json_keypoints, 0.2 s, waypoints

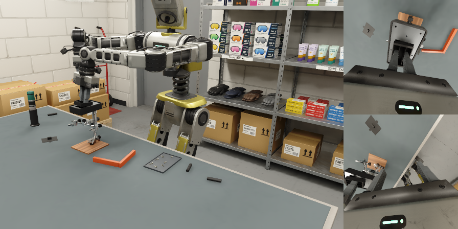R 431 -222 274, 0 0 -100, -64 -76 0, 84. L 527 -30 220, 15 -7 -99, -22 97 -10, 14. Base. Camera 1102 1120 595, -65 -68 -33, -73 69 2
{"right": {"points": [430.9, -222.3, 394.0, 465.0, -182.4, 274.1, 397.7, -262.1, 273.8]}, "left": {"points": [509.3, -21.7, 338.5, 523.7, -13.7, 218.4, 531.2, -47.0, 222.0]}, "base": [0.0, 0.0, 0.000]}

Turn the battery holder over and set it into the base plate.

{"left": {"points": [508.6, -19.6, 338.0, 523.7, -14.4, 218.2, 529.9, -42.1, 221.2]}}
